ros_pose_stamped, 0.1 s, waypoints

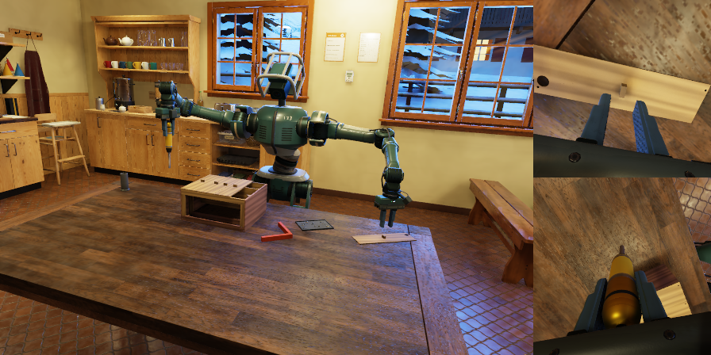R 400 -448 1113, 0 0 -100, -97 26 0, 31. L 396 581 828, 0 0 -100, 52 -86 0, 28. Base. Camera 1799 502 1369, -92 -29 -27, -32 95 5
right_pose: {position: {x: 0.3999, y: -0.4478, z: 1.1126}, orientation: {x: 0.609, y: -0.793, z: 0.000, w: 0.001}}
right_gripper: {position: 0.0312}
left_pose: {position: {x: 0.3962, y: 0.5810, z: 0.8284}, orientation: {x: 0.963, y: 0.269, z: 0.000, w: 0.001}}
left_gripper: {position: 0.0279}
base: {forward: 0.0000, left: 0.0000, turn_left: 0.000}

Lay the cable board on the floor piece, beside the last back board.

right_pose: {position: {x: 0.4000, y: -0.4477, z: 1.1138}, orientation: {x: 0.610, y: -0.793, z: 0.002, w: 0.000}}
right_gripper: {position: 0.0003}
left_pose: {position: {x: 0.3965, y: 0.5796, z: 0.7905}, orientation: {x: 0.963, y: 0.269, z: 0.000, w: 0.001}}
base: {forward: -0.0001, left: 0.0004, turn_left: 0.000}
